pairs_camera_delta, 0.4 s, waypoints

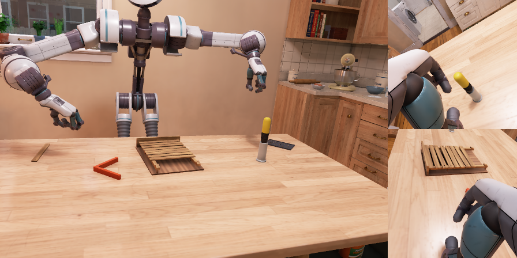R -546 -1 1331, -10 80 60, 97 22 -13, 17, tips 24 32 134, 26 84 136, 9 54 93. L 296 -181 1496, -8 96 28, -41 -29 87, 18, tips 24 -31 134, 25 -85 136, 8 -55 93. Base. Camera 539, 8 -95 -29

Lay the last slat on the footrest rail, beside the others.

R: position x=-103 y=-75 z=-16 rotation rx=-11.0 ry=-18.2 rz=-11.3 grip=+1 thumb thumb_x=+0 thumb_y=+0 thumb_z=+0 middle middle_x=+0 middle_y=+0 middle_z=+0 | L: position x=+0 y=+0 z=+0 rotation rx=+0.1 ry=+0.0 rz=-0.1 grip=+1 thumb thumb_x=+0 thumb_y=+0 thumb_z=+0 index index_x=+0 index_y=+0 index_z=+0 middle middle_x=+0 middle_y=+0 middle_z=+0 | base forward=+0 left=+0 turn_left=+0.0
